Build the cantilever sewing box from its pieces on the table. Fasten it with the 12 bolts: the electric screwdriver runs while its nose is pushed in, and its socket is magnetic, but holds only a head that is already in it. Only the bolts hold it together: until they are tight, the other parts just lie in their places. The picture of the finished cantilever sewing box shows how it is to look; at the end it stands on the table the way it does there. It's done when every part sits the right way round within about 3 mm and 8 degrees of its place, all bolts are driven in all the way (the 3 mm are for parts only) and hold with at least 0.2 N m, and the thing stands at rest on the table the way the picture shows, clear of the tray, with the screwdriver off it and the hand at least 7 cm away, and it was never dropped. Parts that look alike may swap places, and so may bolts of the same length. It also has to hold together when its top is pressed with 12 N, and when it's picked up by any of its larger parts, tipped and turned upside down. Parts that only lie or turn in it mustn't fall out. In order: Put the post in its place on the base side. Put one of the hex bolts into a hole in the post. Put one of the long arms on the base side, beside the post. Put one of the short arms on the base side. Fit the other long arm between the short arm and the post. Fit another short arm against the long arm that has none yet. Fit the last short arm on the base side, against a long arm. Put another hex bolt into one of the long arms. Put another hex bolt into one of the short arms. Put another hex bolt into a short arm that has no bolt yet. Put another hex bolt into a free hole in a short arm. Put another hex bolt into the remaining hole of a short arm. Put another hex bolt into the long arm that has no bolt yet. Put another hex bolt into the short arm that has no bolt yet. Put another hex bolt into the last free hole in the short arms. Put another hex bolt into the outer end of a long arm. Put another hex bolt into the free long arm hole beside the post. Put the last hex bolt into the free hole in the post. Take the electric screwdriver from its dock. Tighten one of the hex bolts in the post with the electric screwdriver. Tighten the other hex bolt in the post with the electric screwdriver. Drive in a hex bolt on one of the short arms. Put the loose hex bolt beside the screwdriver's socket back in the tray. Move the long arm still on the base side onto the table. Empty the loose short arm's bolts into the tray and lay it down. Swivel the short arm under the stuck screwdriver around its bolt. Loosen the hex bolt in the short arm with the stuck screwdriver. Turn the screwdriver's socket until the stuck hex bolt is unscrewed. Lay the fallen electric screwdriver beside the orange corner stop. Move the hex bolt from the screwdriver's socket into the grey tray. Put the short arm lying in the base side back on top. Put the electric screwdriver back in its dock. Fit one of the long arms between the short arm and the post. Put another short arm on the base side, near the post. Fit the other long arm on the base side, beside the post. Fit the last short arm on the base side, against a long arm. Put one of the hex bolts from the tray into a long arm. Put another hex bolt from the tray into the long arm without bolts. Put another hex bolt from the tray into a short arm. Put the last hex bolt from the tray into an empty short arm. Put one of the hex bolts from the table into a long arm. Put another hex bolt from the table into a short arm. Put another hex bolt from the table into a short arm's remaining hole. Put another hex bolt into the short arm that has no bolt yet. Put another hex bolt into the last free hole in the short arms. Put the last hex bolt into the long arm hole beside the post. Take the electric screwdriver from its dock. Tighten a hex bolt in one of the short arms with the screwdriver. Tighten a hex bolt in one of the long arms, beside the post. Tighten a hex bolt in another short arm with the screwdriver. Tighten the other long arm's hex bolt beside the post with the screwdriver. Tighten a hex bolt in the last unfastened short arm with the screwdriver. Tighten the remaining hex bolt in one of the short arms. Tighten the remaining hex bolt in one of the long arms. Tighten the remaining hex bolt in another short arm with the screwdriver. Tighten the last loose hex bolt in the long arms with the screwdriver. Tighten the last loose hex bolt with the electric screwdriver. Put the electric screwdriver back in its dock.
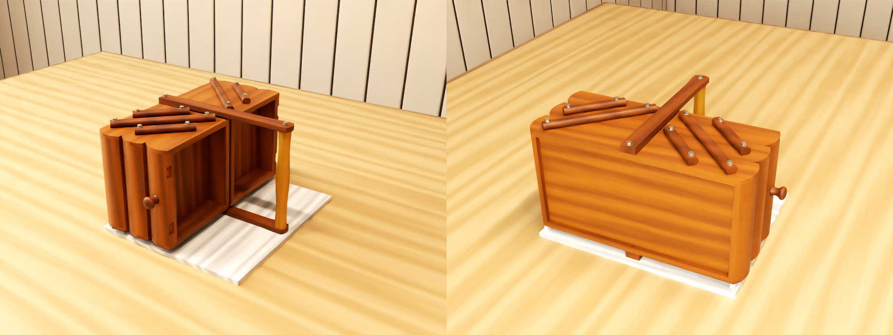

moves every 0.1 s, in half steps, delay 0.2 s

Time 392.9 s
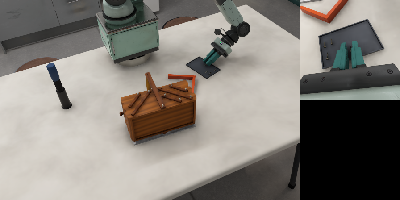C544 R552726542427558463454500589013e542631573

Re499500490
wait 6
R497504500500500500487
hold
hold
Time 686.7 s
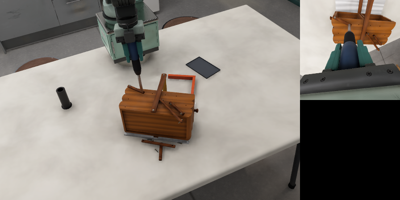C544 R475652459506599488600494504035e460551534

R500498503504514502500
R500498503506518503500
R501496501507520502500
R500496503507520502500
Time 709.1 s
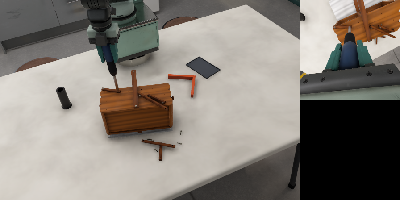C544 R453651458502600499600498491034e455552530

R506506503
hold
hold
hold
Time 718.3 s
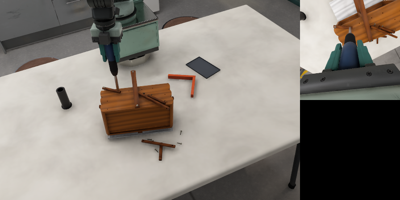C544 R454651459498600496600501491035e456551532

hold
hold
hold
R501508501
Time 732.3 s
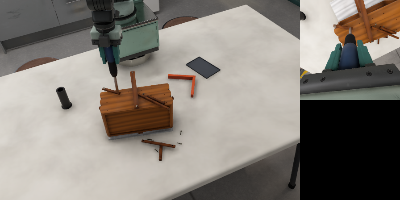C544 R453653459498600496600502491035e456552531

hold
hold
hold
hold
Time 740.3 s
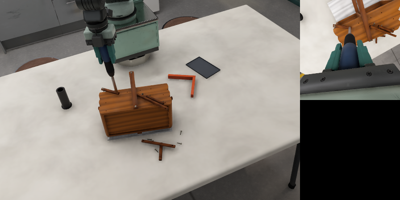C544 R450652459505600496599495491034e453552531

hold
hold
hold
hold
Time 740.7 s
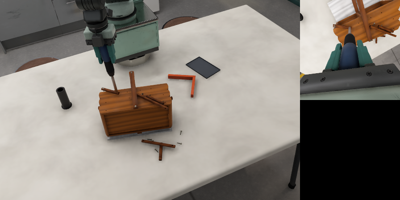C544 R450652459505600496599495491034e453552531

hold
hold
hold
hold
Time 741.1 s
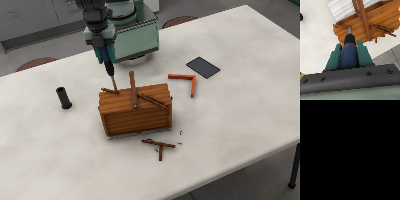C544 R450652459505600496599495491034e453552531

hold
hold
hold
hold
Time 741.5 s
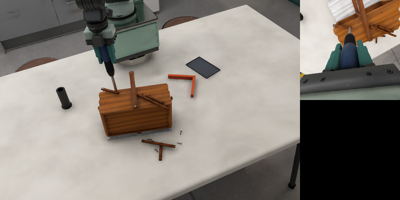C544 R450652459505600496599495491034e453552531

hold
hold
hold
hold
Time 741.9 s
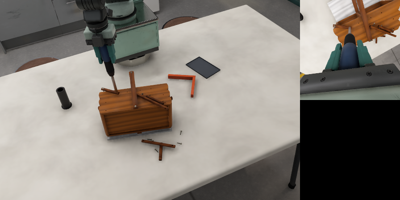C544 R450652459505600496599495491034e453552531

hold
hold
hold
hold
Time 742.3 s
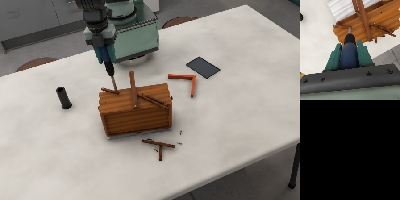C544 R450652459505600496599495491034e453552531

R501500499
R503502500
hold
R503502500
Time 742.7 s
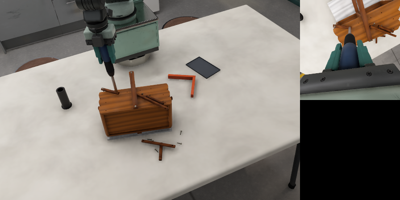C544 R450652459505600496599495491034e453552531

hold
hold
hold
hold
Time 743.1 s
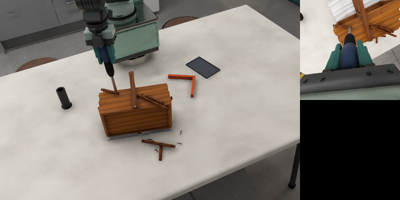C544 R450653459505600496599495491034e453552531

hold
hold
hold
hold
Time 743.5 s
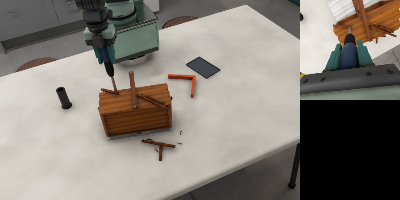C544 R450653459505600496599495491034e453552531

hold
hold
hold
hold
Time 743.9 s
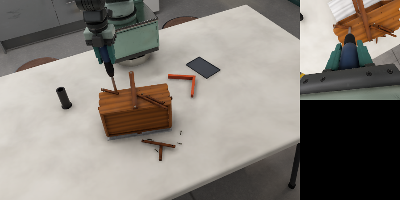C544 R450653459505600496599495491034e453552531

hold
hold
hold
hold
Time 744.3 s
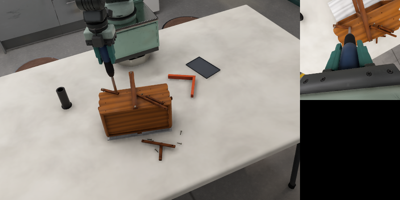C544 R450653459505600496599495491034e453552531

hold
hold
hold
hold
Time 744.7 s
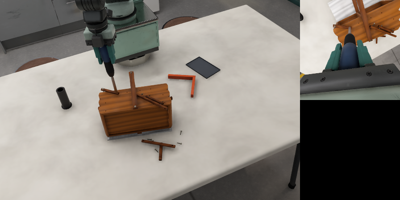C544 R450653459505600496599495491034e453552531

hold
hold
hold
hold
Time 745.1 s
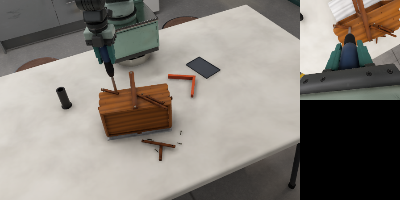C544 R450653459505600496599495491034e453552531

hold
hold
hold
hold
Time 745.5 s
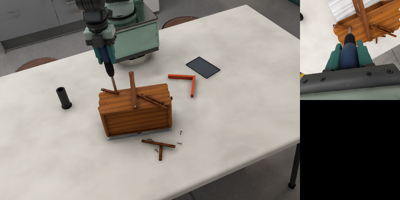C544 R450653459505600496599495491034e453552531

hold
hold
hold
hold
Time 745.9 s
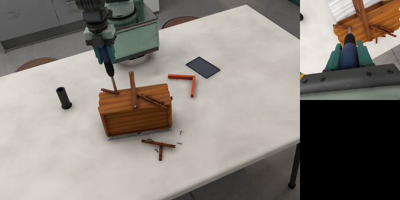C544 R450653459505600496599495491034e453552531

hold
hold
hold
hold
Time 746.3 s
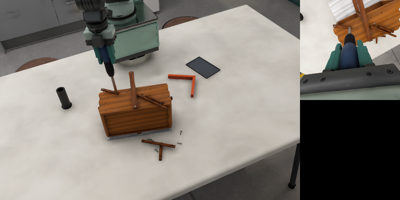C544 R450653459505600496599495491034e453552531

hold
hold
hold
hold
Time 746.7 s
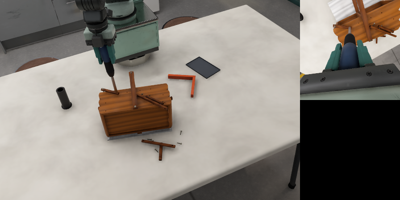C544 R450653459505600496599495491034e453552531

hold
hold
hold
hold
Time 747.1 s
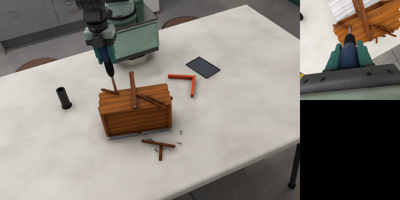C544 R450653459505600496599495491034e453552531

hold
hold
hold
hold
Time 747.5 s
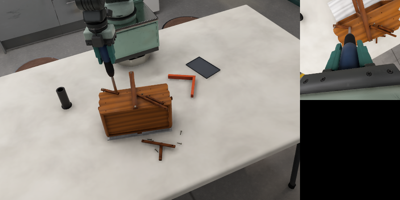C544 R450653459505600496599495491034e453552531

hold
hold
hold
hold
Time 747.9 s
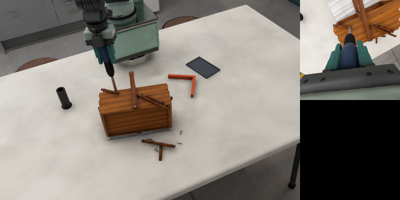C544 R450653459505600496599495491034e453552531

hold
hold
hold
hold
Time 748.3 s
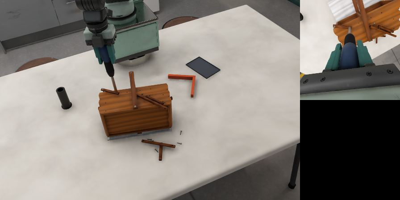C544 R450653459505600496599495491034e453552531

hold
hold
hold
hold
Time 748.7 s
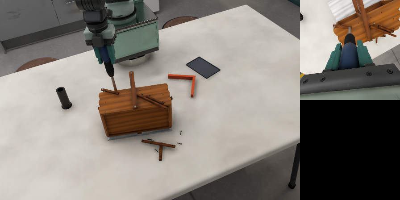C544 R450653459505600496599495491034e453552531

R503500500500498500500
R503500500500494500500
R503500500500486500500
R503502500500478500500
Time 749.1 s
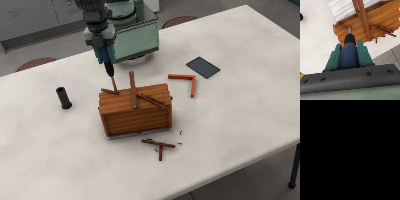C544 R450653459505600496599495491034e453552531

R503500500499470501500
R504500499499466501500
R504500499499464501500
R503502500500462500500
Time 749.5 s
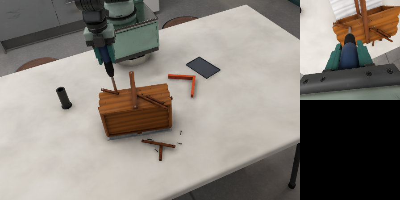C544 R450653459505600496599495510034e452552531

R503502500499462501500
R504500502499462501500
R503500500500462500500
R503502500500464500500
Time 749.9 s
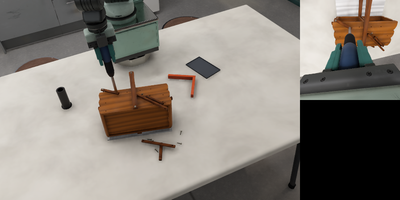C544 R450652459506600496593496537034e451552531

R503502500500466500500
R504500502500480500500
hold
hold
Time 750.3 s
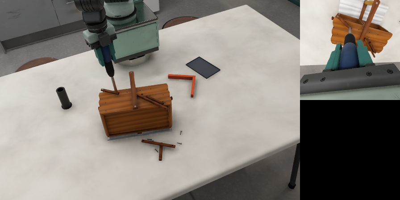C544 R450653459507600497581497559034e449552531

hold
hold
hold
hold
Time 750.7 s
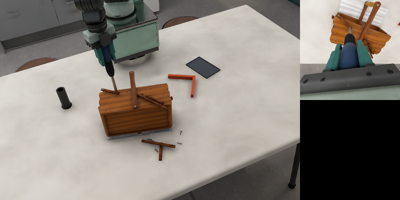C544 R450652459507600497580496560034e449552531

hold
hold
hold
hold
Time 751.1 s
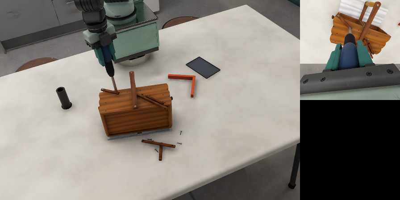C544 R450653459507600497580497560034e449552531

hold
hold
hold
hold
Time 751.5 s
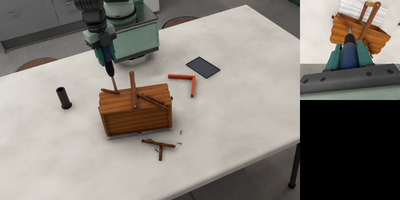C544 R450653459507600497580496560034e449552531

hold
R504502499
R504502499
hold
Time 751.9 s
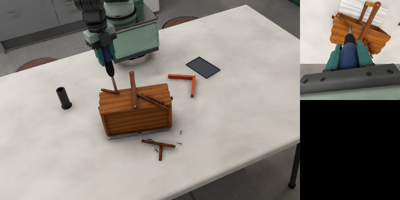C544 R450653459507600497580496560034e449552530

hold
hold
hold
R503500500500498500500
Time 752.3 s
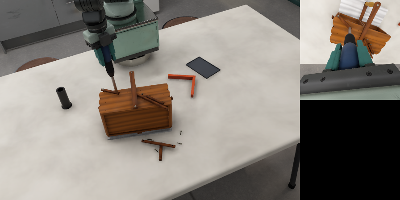C544 R450653459507600497580496560034e449552530

hold
hold
hold
hold
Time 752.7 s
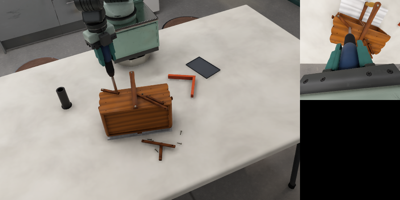C544 R450652459507600497580496560034e449552530

hold
hold
hold
hold
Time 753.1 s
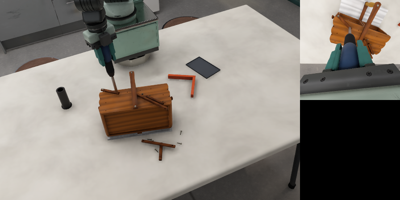C544 R450653459507600497580496560034e449552530

hold
R501502499
R501502499500500500500
hold
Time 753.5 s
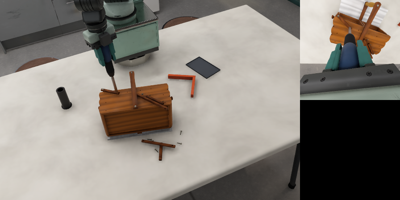C544 R450653459507600497580496560034e449552530

R500502500499500499500
R499502501
R499502501500500497500
hold
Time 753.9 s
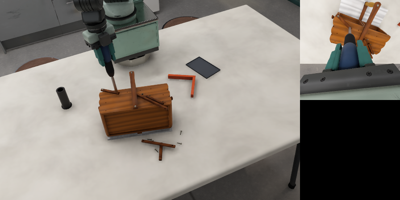C544 R450653459508600497580496560034e449552531

hold
hold
hold
hold
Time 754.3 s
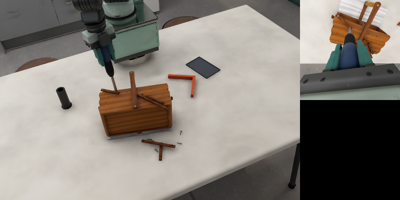C544 R450653459508600497580495560034e449552531

hold
R500502500500500500500
hold
hold
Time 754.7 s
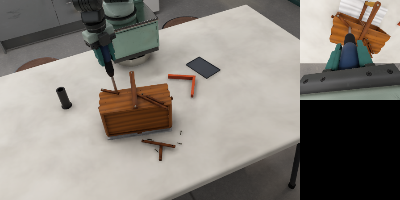C544 R450653459508600496580495560034e449552531

hold
hold
hold
hold
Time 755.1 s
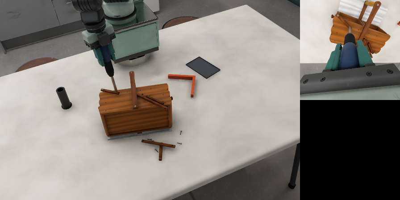C544 R450653459509600496580496560034e449552531

hold
hold
hold
hold
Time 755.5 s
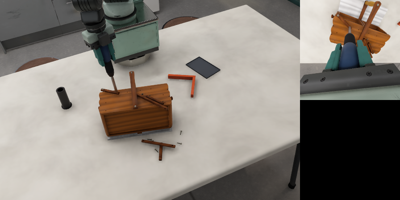C544 R450653459509600496580495560034e449552531

hold
hold
hold
R500502500501500501532
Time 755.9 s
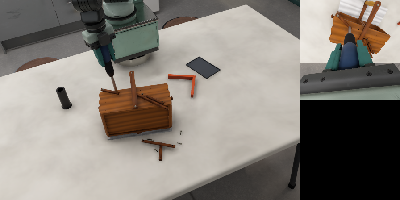C544 R450653459509600496580495560034e448552531

R499502501
hold
hold
hold
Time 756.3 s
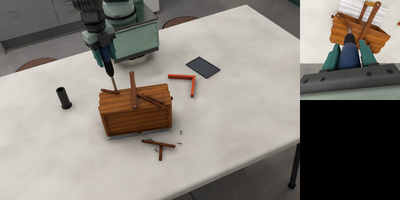C544 R450653459508600497580495560058e449552531

hold
R500496500
R500482500
R500468500
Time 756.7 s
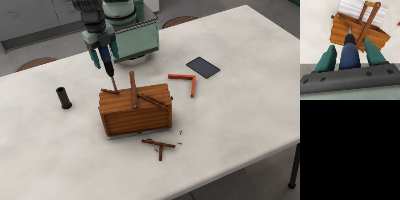C544 R450653459508600497580495560066e449552531

R497458500
R497452500
R497450500
R497452500
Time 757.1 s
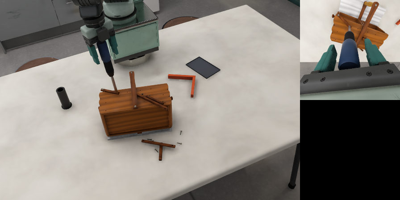C544 R449645459508600497580495560066e449550535

R497450500
R497452500
R499452501
R499454501
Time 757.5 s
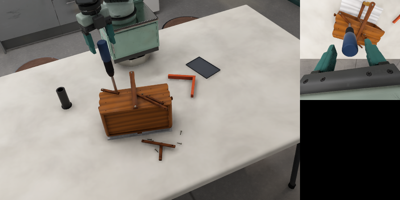C544 R449634459508600496580495560066e449549538

R497462500
R497474500
hold
R500498500
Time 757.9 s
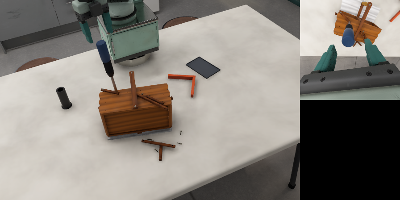C544 R448625459508600496580495560066e449548541

hold
hold
hold
hold
